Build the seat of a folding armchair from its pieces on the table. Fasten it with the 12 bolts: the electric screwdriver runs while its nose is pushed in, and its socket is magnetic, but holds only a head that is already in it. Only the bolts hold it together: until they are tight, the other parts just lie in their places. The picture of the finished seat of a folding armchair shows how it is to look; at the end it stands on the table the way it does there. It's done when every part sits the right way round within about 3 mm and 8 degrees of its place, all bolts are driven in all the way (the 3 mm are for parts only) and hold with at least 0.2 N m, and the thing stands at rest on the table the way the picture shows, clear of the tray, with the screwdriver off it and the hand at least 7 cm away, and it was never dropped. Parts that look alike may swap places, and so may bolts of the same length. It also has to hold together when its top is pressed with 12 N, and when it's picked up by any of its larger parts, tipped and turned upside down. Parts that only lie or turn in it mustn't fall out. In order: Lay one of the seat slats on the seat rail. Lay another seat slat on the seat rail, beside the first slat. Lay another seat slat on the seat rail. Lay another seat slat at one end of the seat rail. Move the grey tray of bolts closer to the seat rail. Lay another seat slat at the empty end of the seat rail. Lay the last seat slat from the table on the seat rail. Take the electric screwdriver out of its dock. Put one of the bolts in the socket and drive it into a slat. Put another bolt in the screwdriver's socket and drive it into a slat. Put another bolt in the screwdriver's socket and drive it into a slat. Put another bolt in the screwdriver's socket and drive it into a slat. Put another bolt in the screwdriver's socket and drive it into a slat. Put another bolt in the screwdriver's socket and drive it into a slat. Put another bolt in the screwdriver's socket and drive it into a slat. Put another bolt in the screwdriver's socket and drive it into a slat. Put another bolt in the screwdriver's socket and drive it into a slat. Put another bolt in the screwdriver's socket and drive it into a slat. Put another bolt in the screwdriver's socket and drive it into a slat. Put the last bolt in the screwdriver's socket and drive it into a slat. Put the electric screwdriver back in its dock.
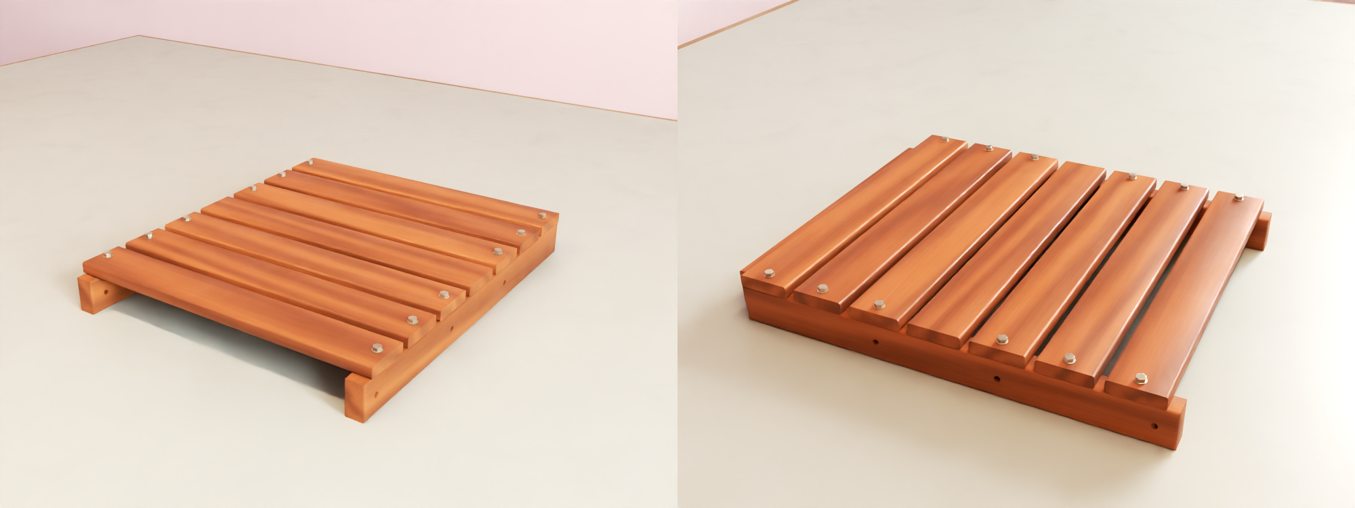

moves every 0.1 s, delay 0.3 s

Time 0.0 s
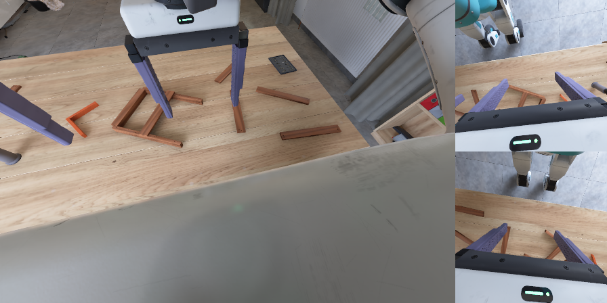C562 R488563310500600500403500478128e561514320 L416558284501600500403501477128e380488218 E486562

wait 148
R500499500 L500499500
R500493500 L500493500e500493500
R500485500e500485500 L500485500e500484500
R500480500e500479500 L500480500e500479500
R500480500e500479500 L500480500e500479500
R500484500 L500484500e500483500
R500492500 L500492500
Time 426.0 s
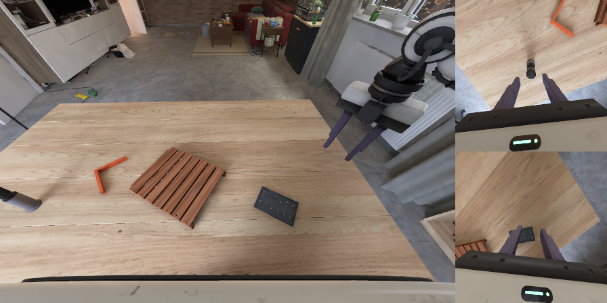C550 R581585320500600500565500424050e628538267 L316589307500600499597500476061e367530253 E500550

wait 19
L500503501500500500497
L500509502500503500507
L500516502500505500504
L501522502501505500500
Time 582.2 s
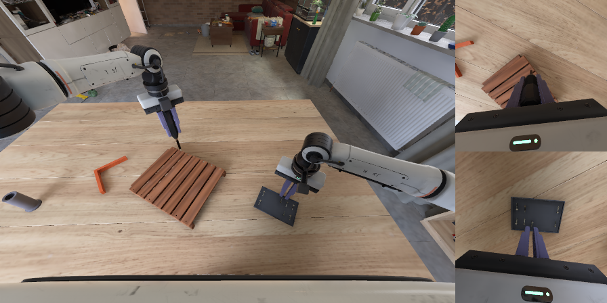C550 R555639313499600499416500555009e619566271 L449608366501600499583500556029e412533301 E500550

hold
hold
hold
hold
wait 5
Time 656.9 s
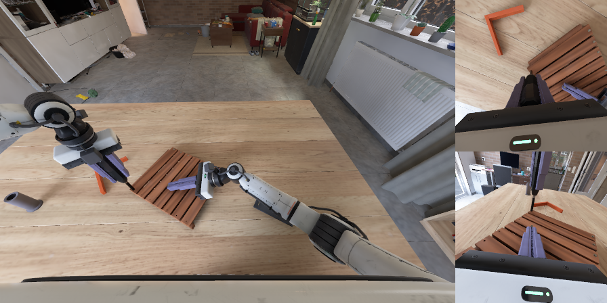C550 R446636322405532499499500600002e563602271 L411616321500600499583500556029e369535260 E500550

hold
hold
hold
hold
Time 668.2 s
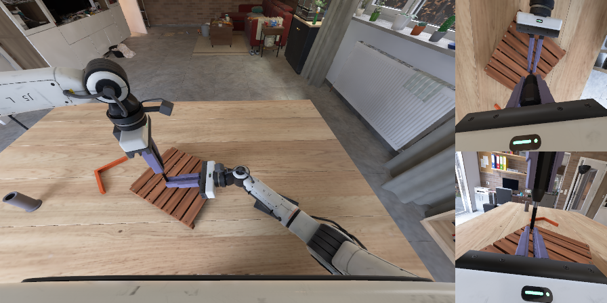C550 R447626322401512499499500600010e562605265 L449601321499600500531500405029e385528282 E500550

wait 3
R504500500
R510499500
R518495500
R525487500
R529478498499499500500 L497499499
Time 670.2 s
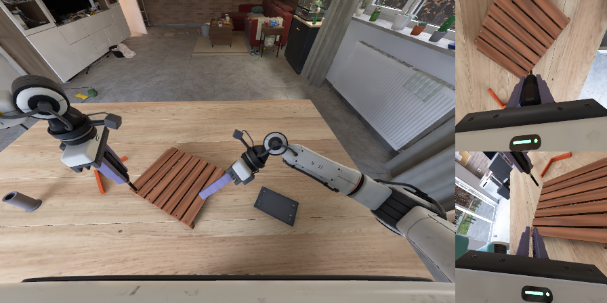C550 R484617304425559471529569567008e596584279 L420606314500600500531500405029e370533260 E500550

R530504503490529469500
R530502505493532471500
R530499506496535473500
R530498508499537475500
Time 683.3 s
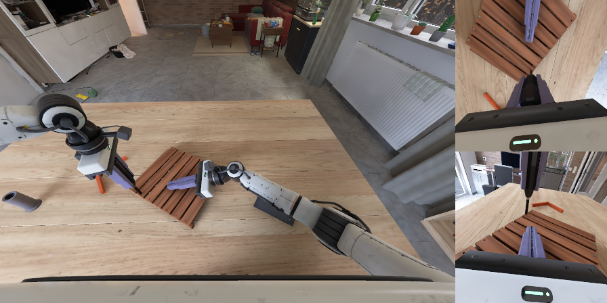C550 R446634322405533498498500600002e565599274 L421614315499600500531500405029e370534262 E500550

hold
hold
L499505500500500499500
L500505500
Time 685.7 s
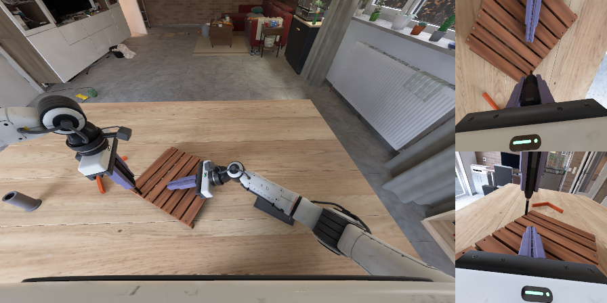C550 R446634323405532498498500600002e565600274 L421615315499600500532500405029e370534262 E500550

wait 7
L500504500
L500500500
L500495500
L500493501
L502489501
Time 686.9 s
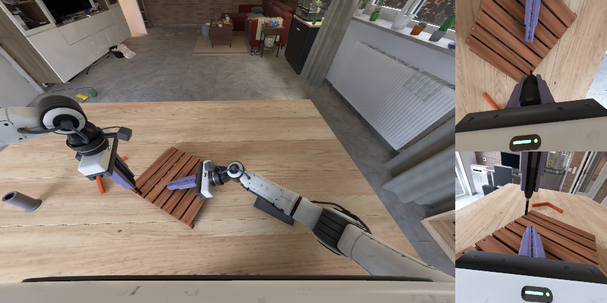C550 R446634322405532498498500600002e565599274 L421615315499600500531500405029e370534262 E500550

L507485502
R501506500 L513482504
R501500500 L519477506
R502492500500500501500 L525472507
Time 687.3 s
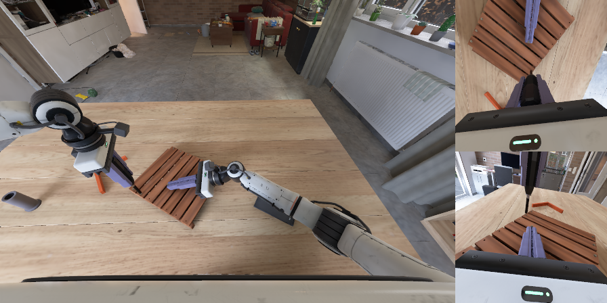C550 R446634322405532498498500600002e566599274 L422611315500600500531500405029e370534262 E500550

R502483500499500510500 L530470507
R502480499499500516500 L533474506e517484525
R501485499500500515500 L534485507
R501491500500501510500 L530495507
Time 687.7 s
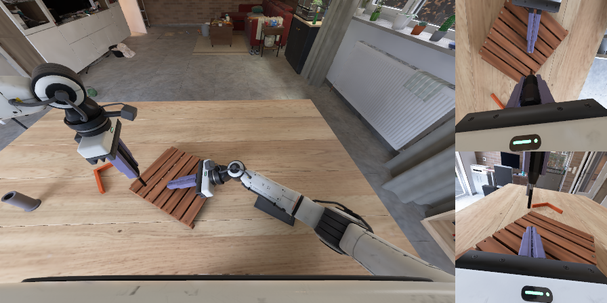C550 R447631322405530498498500600002e567599274 L432600317500600500531500405029e374530267 E500550

L520504504
R500499500500500501500 L510505502
L503503501
hold
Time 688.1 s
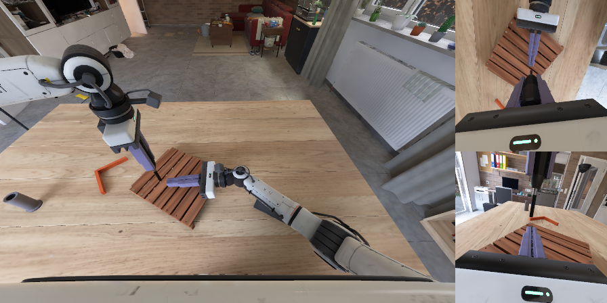C550 R447627322401512499499500600002e564604267 L445596320499600500531500405029e382527278 E500550

hold
hold
hold
hold
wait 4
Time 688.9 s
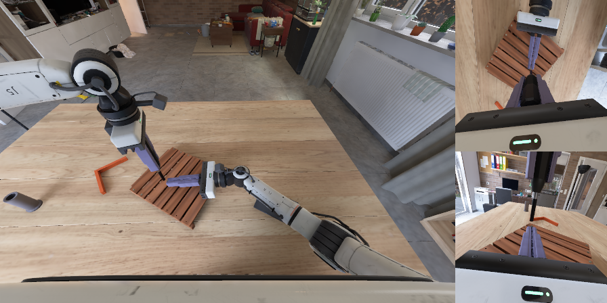C550 R447627322401512499499500600002e563604267 L447597320500600500531500405029e383527280 E500550

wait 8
L501500500
L504501502
L506503503
L504503502
L502503501
L500502500
L500501499
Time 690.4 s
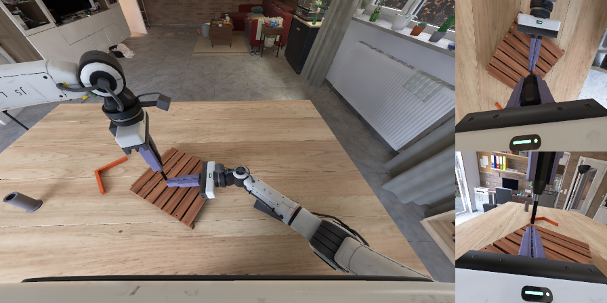C550 R447627322401512499499500600002e563604267 L448598321500600500531500405029e385527282 E500550

L500501499
L500501500
L500501500
L500501500
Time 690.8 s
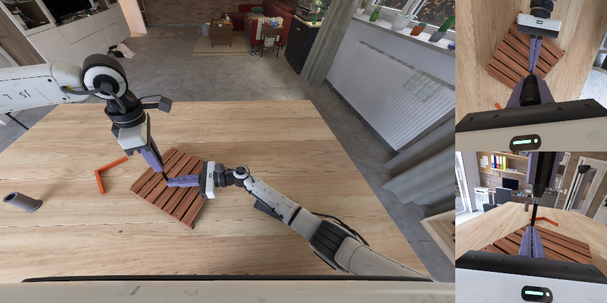C550 R447627322401512499499500600002e563604267 L449600321500600500531500405029e385528282 E500550

L500501500
L500501500500497500500
L499501500500480500500
R500498500500500501500 L499501501500463500500e501497499
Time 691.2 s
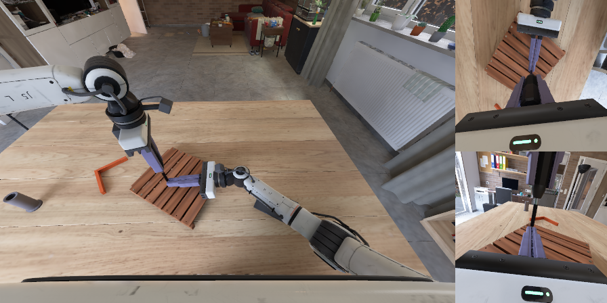C550 R447627322401512499499500600002e563604267 L448600321500600500531500405029e385528282 E500550

Re501503500 L499501501500456501500
L500500501500455501500
L499501500501455500500
L498502499501455500500
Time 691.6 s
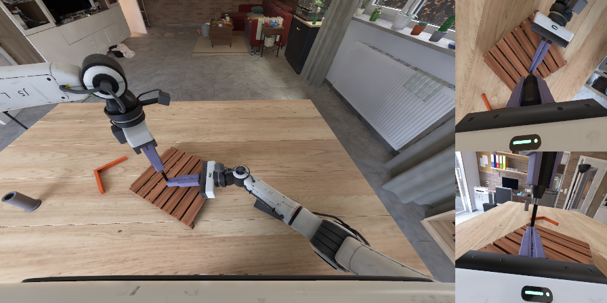C550 R447626322401512499499500600001e564603267 L448599322500600499564499423029e385526282 E500550

L499501500500455500500
L499500501500455501500
L500500500500455501500
L499501499500455500500e500497500
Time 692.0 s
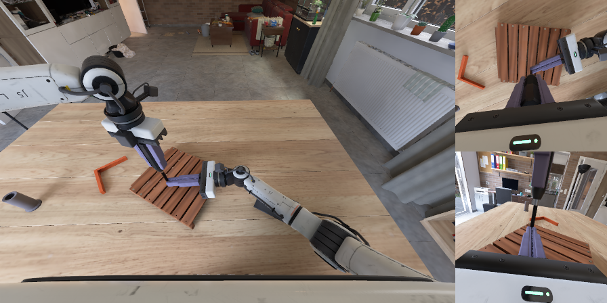C550 R447627322401512499499500600001e564604267 L448600322500600499598500482029e385526281 E500550

Re500500499 L499501499500457500500
L499501499500462500500
L500500500500480500500
L501499500500498500500
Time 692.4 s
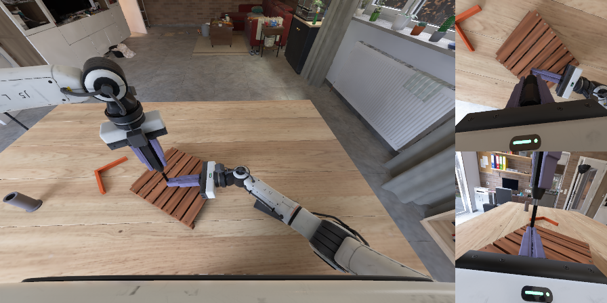C550 R447627322401512499499500600001e564604267 L448601322500600499587500549029e385527281 E500550

L501501500500505500500
L500501500500507500500
L500501500500507500500e501497500
L500501500500507500500
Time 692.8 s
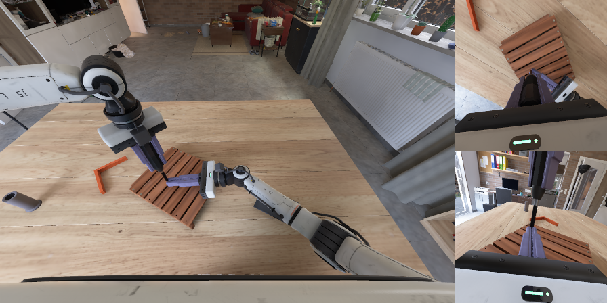C550 R447627322401512499499500600001e564604267 L448600322500600499573501568029e385526281 E500550

L501500500500507500500
L500500500500506500500
L500501500500504500500
hold
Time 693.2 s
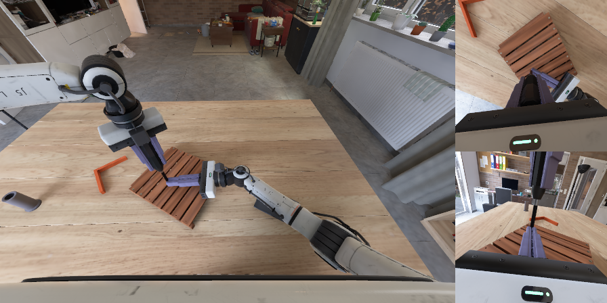C550 R447626322401512499499500600002e564604267 L448600322500600499579501561029e385525281 E500550

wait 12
R500499499500500501514
R500499499500500501508
hold
R500499501500500500500
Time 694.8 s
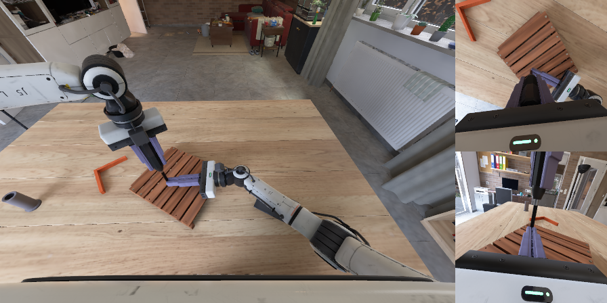C550 R447626322401512499499500600002e564604267 L448600322500600499583501556029e385525281 E500550

R501502500500500500497
R501502500500500500500
hold
hold
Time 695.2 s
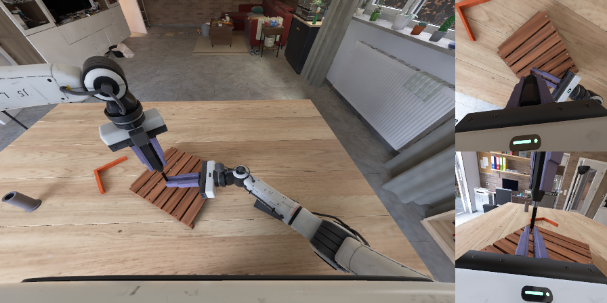C550 R447626322401511499499500600010e564604267 L448601322500600499583501556029e385525281 E500550

hold
R505500500
R512499500
R520494500
R527487500500500500508
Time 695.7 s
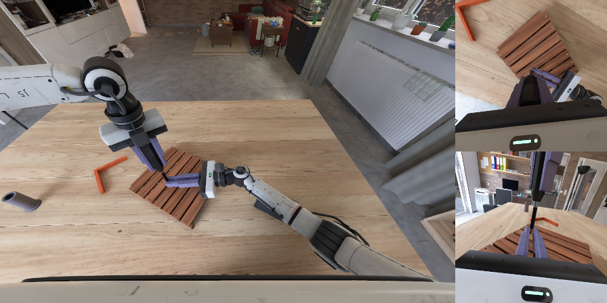C550 R447626322401511499499500600010e564604267 L448601322500600499583501556029e385525281 E500550

R530477499500499500500 L496499497
R531469497498499499500 L490499491
R531472491490497494500 L479501485
R531481484479493487500 L471503479
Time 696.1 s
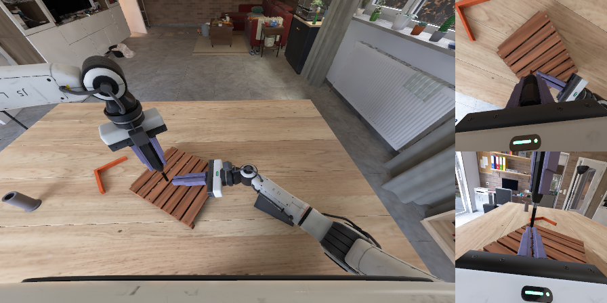C550 R455623322401512499499500600004e572604266 L448601322500600499583501556029e385525281 E500550

R529493480471493481500 L469506477
R527503479467495476500 L471509479
R528508481467499472500 L480513486
R530509486470504469500 L491515494
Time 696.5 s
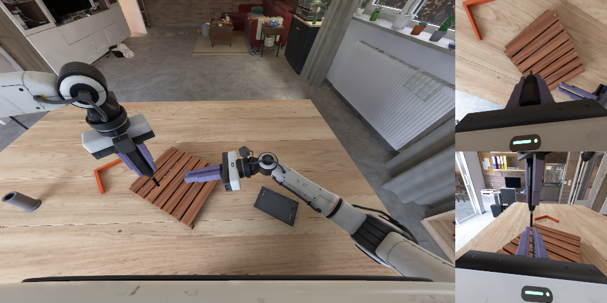C550 R469612318403521492495517598008e588596270 L439601316500600499583500556029e378527273 E500550

R532510491473510468500 L498510498
R533510494476515467500 L500503499
R532509497480519466500
R532507502484523467500 L500499500
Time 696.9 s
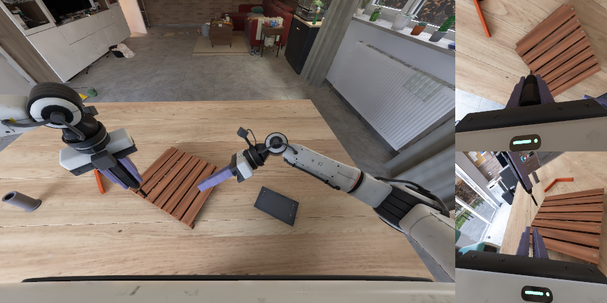C550 R482615310418550474512561578008e597581281 L430607310500600499583500556029e372531263 E500550

R533506504488527468500
R534505505491530469500
R533503507494532472500
R532500510497534474500
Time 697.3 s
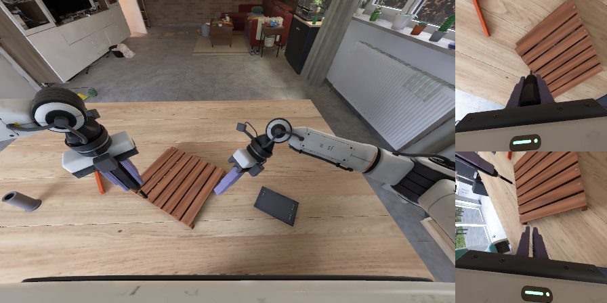C550 R497619308442577474563563546008e600567288 L430608309500600499583501556029e372531263 E500550

R532499511500536476500
R533500511503537477500
R535510510503533481500
R537524508503527485500
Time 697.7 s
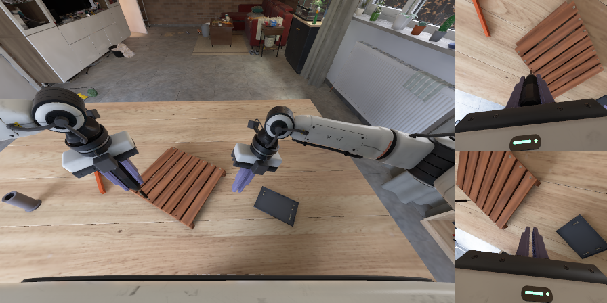C550 R510620310467593485594534507008e601556292 L430608309500600499583501556029e372531263 E500550

R533533504502517490500
R526535501501507496500
R518530499
R512521499500500499500
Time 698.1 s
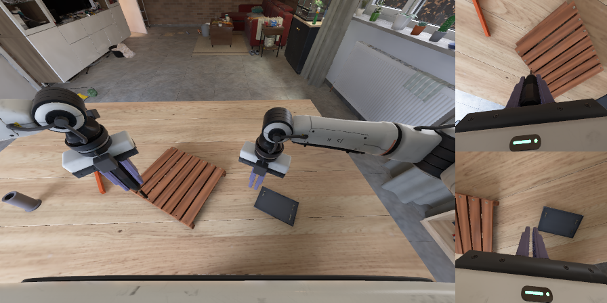C550 R528625314496600499589503454008e601553292 L430608309500600499583501556029e372531263 E500550

R506512499
R502504500
hold
hold
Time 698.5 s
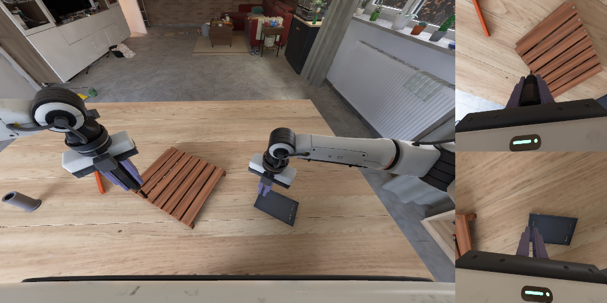C550 R536637314500600500586500448008e605558289 L430608309500600499583501556029e371531263 E500550

hold
hold
hold
hold
hold
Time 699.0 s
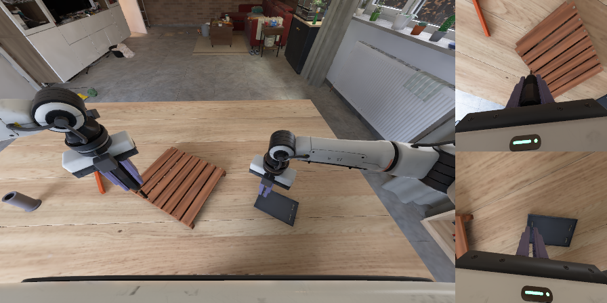C550 R537639314501600500586499448008e605558288 L430608309500600499583501556029e372531263 E500550

hold
hold
hold
hold
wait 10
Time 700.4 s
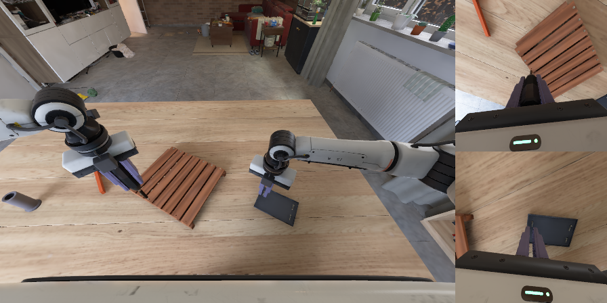C550 R537639314501600500586499448008e605558288 L430608309500600499583501556029e372531263 E500550

hold
hold
hold
hold
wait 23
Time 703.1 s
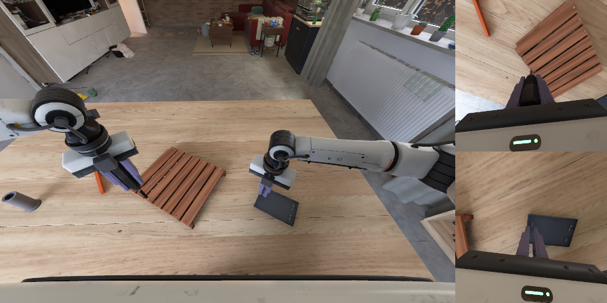C550 R537639314501600500586499448008e605558288 L430608309500600499583501556029e372531263 E500550

hold
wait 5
R501502500501500503500 L500499501
R502506501503499506500 L499500503
R502508502505499507500 L499500504
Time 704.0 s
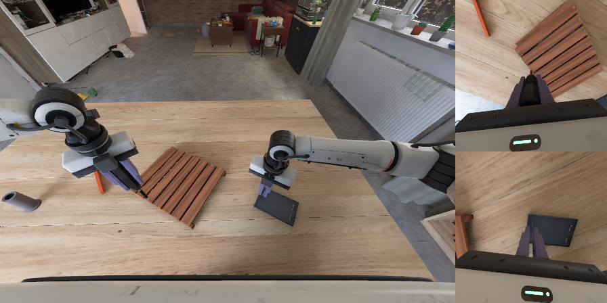C550 R537639314501600500586499448008e605558288 L430608309500600499583501556029e372531263 E500550

R502509503505499508500 L500501502
R502507501503499506500 L500501500
R502505499 L500501500
R500504499 L500501500
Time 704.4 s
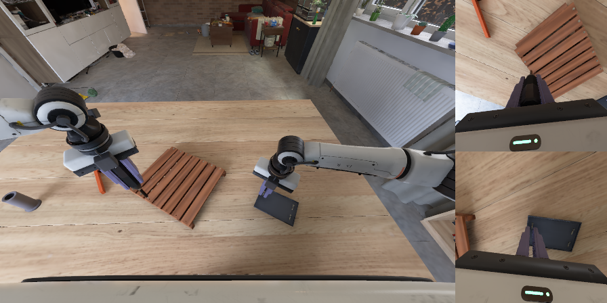C550 R538641315492600505586510449008e609559284 L430609311500600499583501556029e372531264 E500550

R500504500 L500501500
R500503500 L500501500
R501502500
L500500500
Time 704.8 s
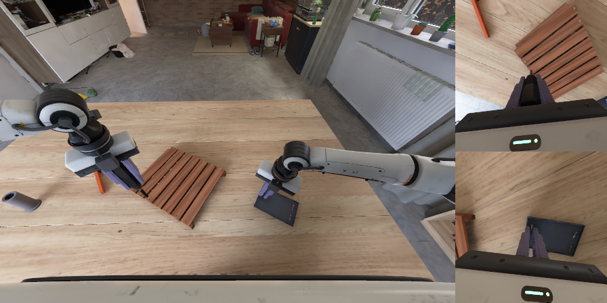C550 R538644315488599507586514450008e612560281 L430609311500600499583501556029e372531264 E500550

R500501500 L500501500
R501501500
R502500499 L500500500
R502500498499500498500 L500500500
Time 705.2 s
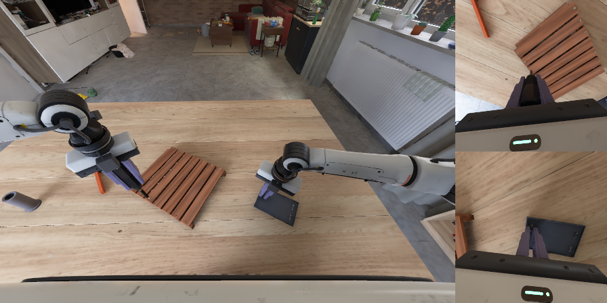C550 R538645315488599507586513450008e612561281 L430610311500600499583501556029e372532264 E500550

R501501499497500495500 L500501500
R500501500496500493500 L500501500
R500501499496500492500 L500501500
R501501499497500494500
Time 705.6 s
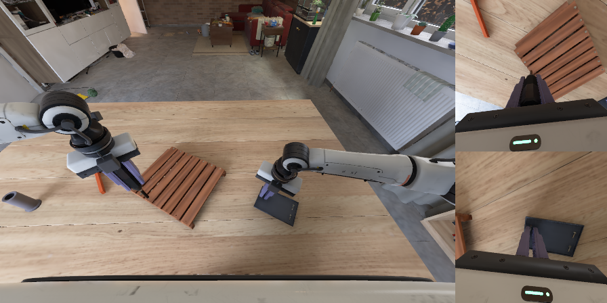C550 R539645315490599505586511450008e612561281 L430611311500600499583501556029e372532264 E500550

R500501500 L500500500
R500501500
hold
R500501500500500500492
